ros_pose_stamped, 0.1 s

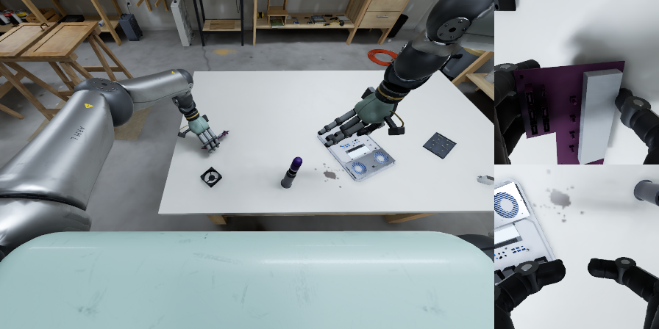R 458 -337 269, 0 0 -100, -18 98 0, 18, tips 0 -19 129, 23 99 132, 0 17 130, -23 103 129. L 597 182 35, -29 -29 -91, 65 64 -41, 66, tips 0 44 145, 23 -41 146, 0 -40 146, -23 -39 147. Base. Head 0 60. Camera 122 -1 676, 50 0 -87, 0 -100 0
right_pose: {position: {x: 0.4582, y: -0.3367, z: 0.2692}, orientation: {x: 0.090, y: -0.996, z: 0.000, w: 0.001}}
right_gripper: {position: 0.0182}
right_thumb: {thumb_x: 0.0000, thumb_y: -0.0187, thumb_z: 0.1289}
right_index: {index_x: 0.0230, index_y: 0.0992, index_z: 0.1322}
right_middle: {middle_x: 0.0000, middle_y: 0.0172, middle_z: 0.1303}
right_ring: {ring_x: -0.0230, ring_y: 0.1026, ring_z: 0.1292}
left_pose: {position: {x: 0.5969, y: 0.1821, z: 0.0353}, orientation: {x: -0.376, y: -0.902, z: 0.195, w: 0.081}}
left_gripper: {position: 0.0665}
left_thumb: {thumb_x: 0.0000, thumb_y: 0.0442, thumb_z: 0.1445}
left_index: {index_x: 0.0230, index_y: -0.0409, index_z: 0.1463}
left_middle: {middle_x: 0.0000, middle_y: -0.0400, middle_z: 0.1464}
left_ring: {ring_x: -0.0230, ring_y: -0.0387, ring_z: 0.1466}
base: {forward: 0.0000, left: 0.0000, turn_left: 0.000}
head: {pan: -0.002, tilt: 1.049}

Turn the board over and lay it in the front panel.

right_pose: {position: {x: 0.4585, y: -0.3365, z: 0.2692}, orientation: {x: 0.090, y: -0.996, z: 0.000, w: 0.001}}
right_thumb: {thumb_x: 0.0000, thumb_y: -0.0190, thumb_z: 0.1289}
right_index: {index_x: 0.0230, index_y: 0.1027, index_z: 0.1289}
right_middle: {middle_x: 0.0000, middle_y: 0.0181, middle_z: 0.1303}
right_ring: {ring_x: -0.0230, ring_y: 0.1025, ring_z: 0.1293}
left_pose: {position: {x: 0.5868, y: 0.1747, z: 0.0325}, orientation: {x: -0.373, y: -0.900, z: 0.206, w: 0.088}}
left_gripper: {position: 0.0517}
left_thumb: {thumb_x: 0.0000, thumb_y: 0.0339, thumb_z: 0.1442}
left_index: {index_x: 0.0230, index_y: -0.0362, index_z: 0.1463}
left_middle: {middle_x: 0.0000, middle_y: -0.0362, middle_z: 0.1464}
left_ring: {ring_x: -0.0230, ring_y: -0.0351, ring_z: 0.1466}
